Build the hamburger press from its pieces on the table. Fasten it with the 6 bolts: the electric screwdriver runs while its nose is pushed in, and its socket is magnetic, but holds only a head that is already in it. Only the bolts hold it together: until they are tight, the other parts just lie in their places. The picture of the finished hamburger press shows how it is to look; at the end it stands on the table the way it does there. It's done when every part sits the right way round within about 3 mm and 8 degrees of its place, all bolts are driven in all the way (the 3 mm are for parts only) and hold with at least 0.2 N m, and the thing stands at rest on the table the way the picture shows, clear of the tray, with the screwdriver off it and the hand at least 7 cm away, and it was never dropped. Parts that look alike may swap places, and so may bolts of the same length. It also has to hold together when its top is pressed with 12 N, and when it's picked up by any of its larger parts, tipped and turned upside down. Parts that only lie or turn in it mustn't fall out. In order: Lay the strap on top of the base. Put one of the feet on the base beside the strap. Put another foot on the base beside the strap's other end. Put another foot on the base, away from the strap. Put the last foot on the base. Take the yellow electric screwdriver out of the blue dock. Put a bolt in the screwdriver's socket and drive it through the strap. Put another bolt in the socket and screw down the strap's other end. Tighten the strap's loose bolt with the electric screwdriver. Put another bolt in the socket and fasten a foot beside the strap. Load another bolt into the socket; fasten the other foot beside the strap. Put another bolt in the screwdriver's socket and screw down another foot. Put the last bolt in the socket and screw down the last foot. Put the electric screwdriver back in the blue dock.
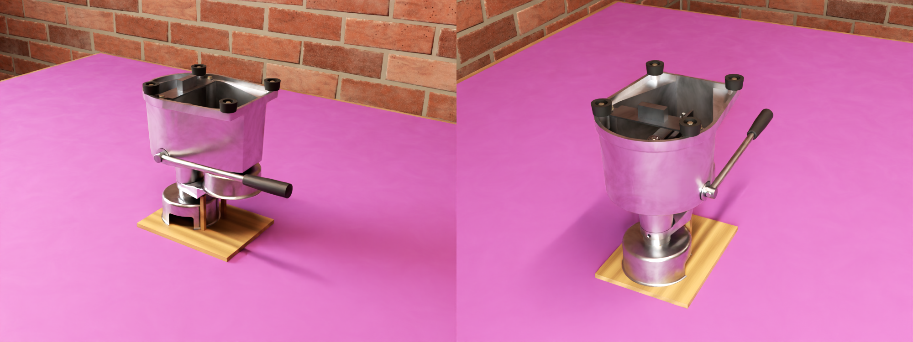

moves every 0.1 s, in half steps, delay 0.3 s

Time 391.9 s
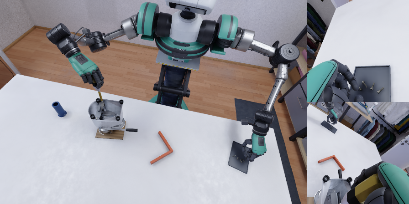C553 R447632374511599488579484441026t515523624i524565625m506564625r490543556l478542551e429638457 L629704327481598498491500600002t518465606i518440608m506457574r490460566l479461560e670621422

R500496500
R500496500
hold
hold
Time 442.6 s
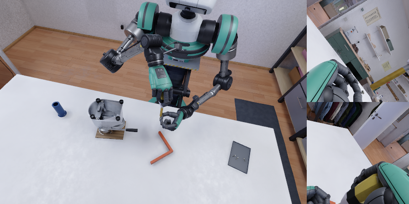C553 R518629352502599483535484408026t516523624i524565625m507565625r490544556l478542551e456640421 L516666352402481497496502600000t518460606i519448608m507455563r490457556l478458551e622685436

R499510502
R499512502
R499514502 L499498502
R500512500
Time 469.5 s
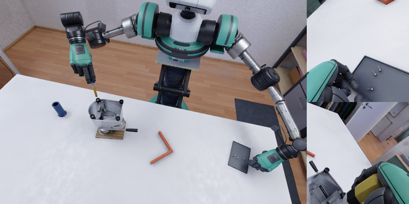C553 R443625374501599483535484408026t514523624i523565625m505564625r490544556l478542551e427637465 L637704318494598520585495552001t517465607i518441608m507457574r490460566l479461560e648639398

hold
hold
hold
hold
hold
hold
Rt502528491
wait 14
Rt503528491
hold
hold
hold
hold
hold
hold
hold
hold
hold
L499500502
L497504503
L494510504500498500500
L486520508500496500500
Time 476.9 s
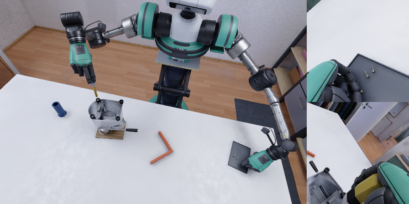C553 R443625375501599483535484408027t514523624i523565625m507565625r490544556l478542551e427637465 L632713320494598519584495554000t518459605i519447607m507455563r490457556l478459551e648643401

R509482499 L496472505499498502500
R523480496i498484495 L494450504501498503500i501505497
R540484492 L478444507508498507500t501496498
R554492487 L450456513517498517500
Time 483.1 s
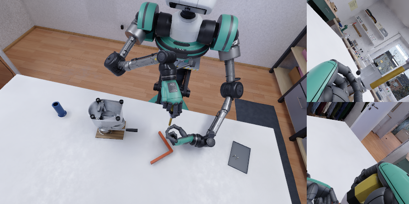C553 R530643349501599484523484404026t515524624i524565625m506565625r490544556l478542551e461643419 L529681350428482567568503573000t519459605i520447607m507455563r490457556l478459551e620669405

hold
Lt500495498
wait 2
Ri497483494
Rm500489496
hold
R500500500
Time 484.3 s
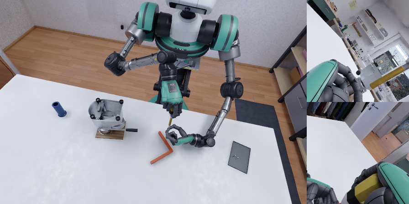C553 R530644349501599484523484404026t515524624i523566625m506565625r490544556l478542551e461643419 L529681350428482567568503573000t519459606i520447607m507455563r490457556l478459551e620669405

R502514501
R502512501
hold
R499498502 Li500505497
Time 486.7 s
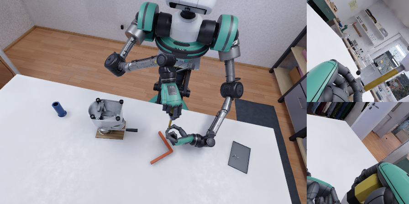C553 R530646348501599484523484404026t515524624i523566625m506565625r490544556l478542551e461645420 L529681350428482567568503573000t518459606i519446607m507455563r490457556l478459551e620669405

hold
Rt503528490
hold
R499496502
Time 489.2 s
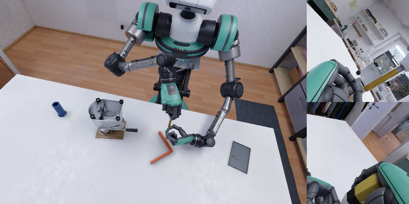C553 R530647349501599484523484404026t515524624i523566625m506565625r490544556l478542551e461645420 L529681350428482567568503573000t518459606i519446607m507455563r490457556l478459551e620669405

hold
hold
Lt500495497
hold
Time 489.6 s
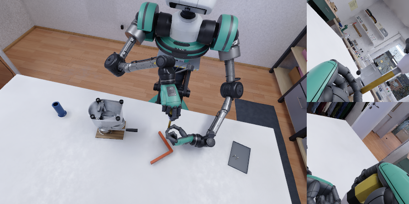C553 R529649349501599484523484404026t515524624i523566625m506565625r490544556l478542551e461646421 L529681350428482567568503573000t518459606i519446607m507455563r490457556l478459551e620669405

R499494502t503528491
R501490503e497490497
R501490503
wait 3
R500494500
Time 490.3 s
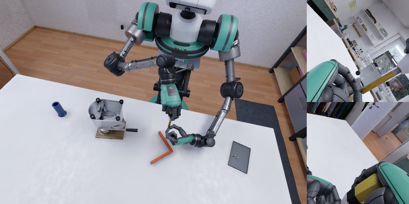C553 R529648349501599484523485404026t515524624i523566625m506565626r490544556l478542551e460645420 L529680350428481567568503573000t518459606i519446607m507455563r490457556l478459551e620669405

hold
hold
hold
hold
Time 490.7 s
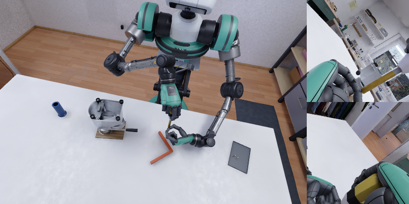C553 R529648349501599484523484404026t515524624i523566625m506565626r490544556l478542551e460645420 L529681350428482567568503573000t518459606i519446607m507455563r490457556l478459551e621669405

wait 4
Rm500488495
hold
hold
hold
Rm499489495
hold
hold
hold
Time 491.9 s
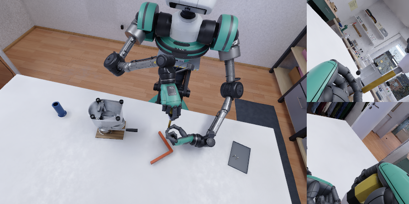C553 R529648349501599484523484404026t515524624i523566625m507565625r490544556l478542551e460645420 L529681350428482567568503573000t518459606i519446607m507455563r490457556l478459551e621669405

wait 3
Lt500497498i501503499
Lt500499500i500501500
Lt500501500i500499500
Lt500502500i500498500
Li500498500
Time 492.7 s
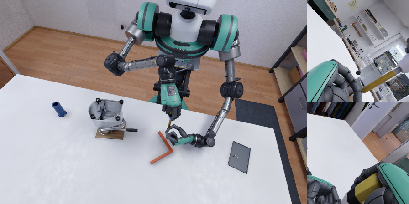C553 R529648349501599484523484404026t515524624i523566625m506565625r490544556l478542551e460645420 L529681350428482567568503573000t518459606i519446607m507455563r490457556l478459551e621669405

Lt500502500m500500501r500500501
Lt500504500i499497500m500501505r500503503l501502503
Li499497500m500502507r500502506l500502505
Lm499501507r500501504
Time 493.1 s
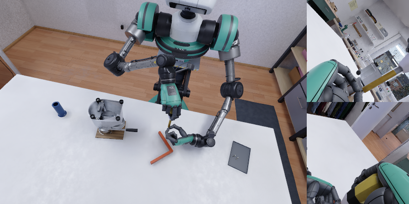C553 R529648349501599484523484404026t515524624i523565625m506564625r490544556l478542551e460645420 L529681350428482567568503573000t518461606i519444608m507455563r490457556l478459551e620669405

Li500499500m499500503r500500503
R499494502 Lt499501500m500500502r500500502l500500502
R499484502 Lm500500502
R499470502 Lr500500502
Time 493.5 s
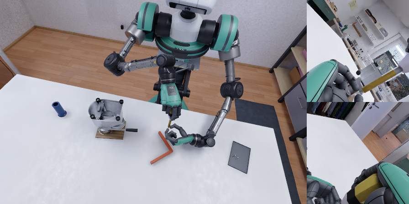C553 R529648349501599484523484404026t515524624i523565625m506564625r490544556l478542551e460645420 L529681350428482567568503573000t518465606i518441608m506457570r490459561l478461556e620669405

R497452501 Lm500500502r500500502l501500502
R484440502 L503500499m500499502r500500502
R455434504 L509502493r500500502
R428436504 L521504489l500500501
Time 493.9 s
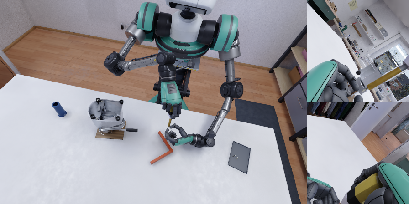C553 R529644349501599484523484404026t515524624i523565625m506564625r490544556l478542551e461644419 L529681350428482567568503573001t517465606i518441608m506457572r490460563l478461557e620669405

R412436505 L540504485500498496500
R409440503 L561504491498494489500
R405450502 L584500511495490481500
R403466501 L600498530491488473500
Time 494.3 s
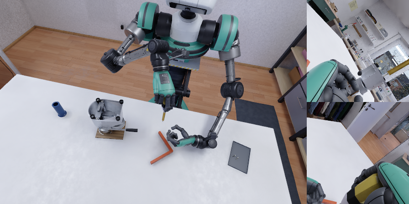C553 R519631349501599484523484404026t515524624i523565625m506564625r490544556l478542551e457638419 L532681348428482567568503574002t517465606i518441608m506457574r490460566l479461559e620668404

R400480498 L603494538491486469500
R396488496 L601492539493486469500
R394492498 L598494540493486469500
R395494500499502502500e460494542 L596494539493488467500
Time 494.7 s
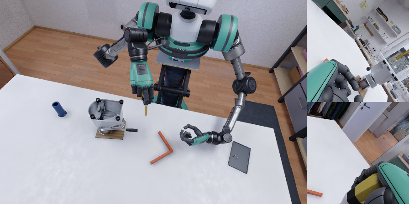C553 R501623349501599484523484404026t515524624i523566625m506564625r490544556l478542551e449635425 L547682350422494563563497578002t517465606i518441608m506457574r490460566l479461559e638665410

R396494503 L595496532491488467500
R397490505 L592498523491488469500
R397494505 L586500516491486469500
R398496504 L578502509493486467500
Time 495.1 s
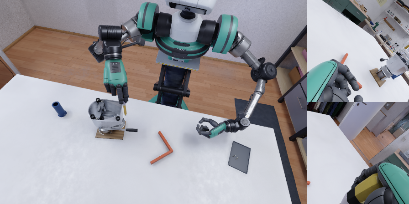C553 R477622349500599484523484404026t515524624i523566625m506564625r490544556l478542551e441634433 L570682358417519552551487585002t517465606i518441608m506457574r490460566l479461560e661649421

R398496504 L571506499493486467500
R407498503 L567508492491486467500
R432514504 L561510485491486467500
R458526503 L555512480493488467500
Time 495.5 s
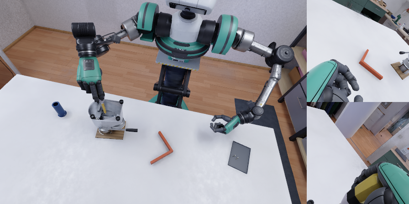C553 R455621350500599484523484404026t515524624i523565625m506564625r490544556l478542551e435633440 L587683360419542542537481591002t517465606i518441608m506457574r490460566l479461560e672628429

R480524503 L545510479494488472500e499460497
R493516502 L537510476492488476500
R499508502 L532512474493490474500
L534516468492488471500
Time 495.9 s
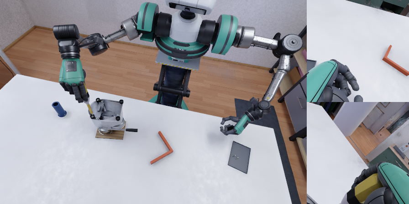C553 R442624350500599484523484404026t515524624i523565625m506564625r490544556l478542551e433633445 L598686357427560532525480595002t517465606i518441608m506457574r490460566l479461560e674614431

R500498500 L535518460491486467500
L538518452491484467500
L537518450492484465500
L538518450492486465500
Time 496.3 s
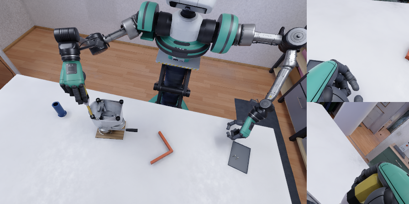C553 R441627351500599484523484404026t515524624i523565625m506564625r490544556l478542551e432634447 L607690350439576522511482598002t517465606i518441608m506457574r490460566l479461560e671603426

L540520453490486466500
L539522455490484466500
L537524459491484467500
L531528463492488471500e432492448
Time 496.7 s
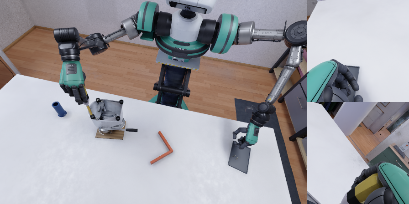C553 R441627350500599484523484404026t515524624i523565625m506564625r490544556l478542551e432634447 L615694340456589513499485599002t517465606i518441608m506457574r490460566l479461560e659588413

R500498500 L523532473493490478500
L516530487e481518478
L506518496
L503510503
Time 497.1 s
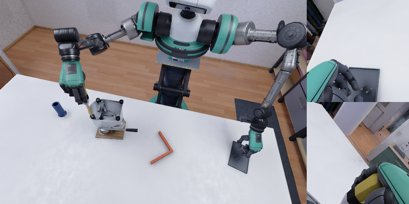C553 R441627350500599484523484404026t515524624i523565625m506564625r490544556l478542551e432634447 L623699331476597503487493599002t517465606i518441608m506457574r490460566l479461560e644583400

L501502503
L501500503
hold
hold
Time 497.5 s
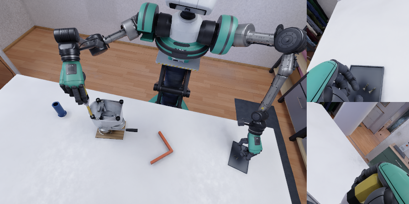C553 R442627350500599484523484404026t515524624i523565625m506564625r490544556l478542551e432635446 L625704329480598501484496599002t517465606i518441608m506457574r490460566l479461560e642586397

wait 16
R501498503
R500500504
R500502504
R500502504
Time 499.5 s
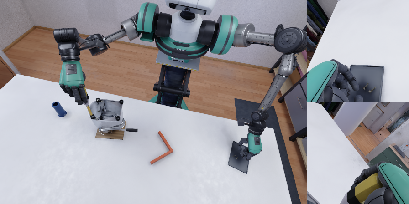C553 R441627350500599484523484404026t515524624i523565625m506564625r490544556l478542551e432635446 L625704329480598501484496599002t517465606i518441608m506457574r490460566l479461560e642586397

R501504503
R501504503
R500504500
R500504500
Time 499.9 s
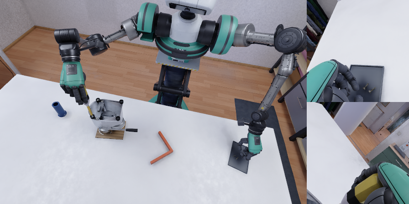C553 R441628351500599484523484404026t515524624i523565625m506564625r490544556l478542551e432635447 L625704329480598501484496599002t517465606i518441608m506457574r490460566l479461560e642586397

R500506500
R502504501
R502502501
R500500500
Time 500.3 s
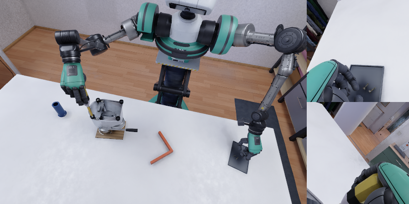C553 R441629351500599484523484404026t515524624i523565625m506564625r490544556l478542551e432636448 L625704329480598501484496599002t517465606i518441608m506457574r490460566l479461560e642586397

R499500502
R502496501
hold
R500498500
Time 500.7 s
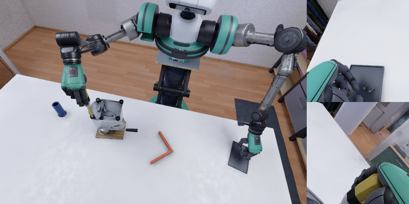C553 R441630351500599484523484404026t515524624i523565625m506564625r490544556l478542551e432636448 L625704329480598501484496599002t517465606i518441608m506457574r490460566l479461560e642586397

hold
Rt502528491i498483494
hold
hold
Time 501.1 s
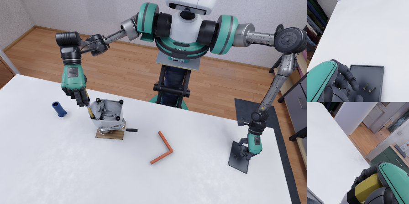C553 R441631351500599484523484404026t515524624i523565625m506564625r490544556l478542551e432636448 L625704329480598501484495599002t517465606i518441608m506457574r490460566l479461560e642586397

hold
Rt503528491
hold
hold
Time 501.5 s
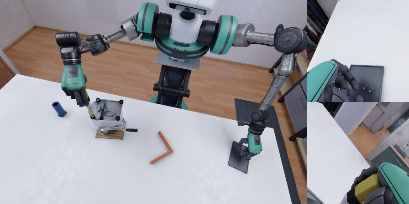C553 R441631351500599484523484404026t514524624i523565625m506564625r490544556l478542551e432636448 L625704329480598501484496599002t517465606i518441608m506457574r490460566l479461560e642586397

hold
R501498503
R501502503
R499506502
R499510502
R500510500
hold
R498508499
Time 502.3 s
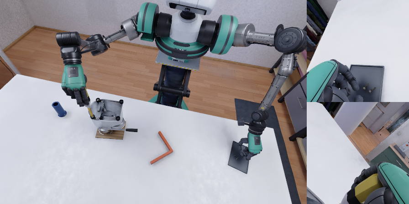C553 R441631351500599483523484404026t514524624i523565625m506564625r490544556l478542551e432637449 L625704329480598501484496599002t517465606i518441608m506457574r490460566l479461560e642586397

R498510499
hold
hold
Rt504528491
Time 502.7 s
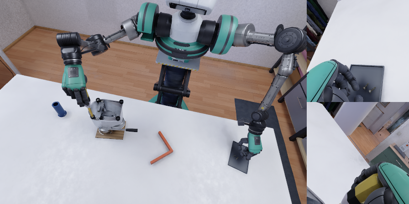C553 R442631351500599483523484404026t514524624i523565625m506564625r490544556l478542551e432637449 L625704329480598501484496599002t517465606i518441608m506457574r490460566l479461560e642586397

R500510500
hold
hold
hold
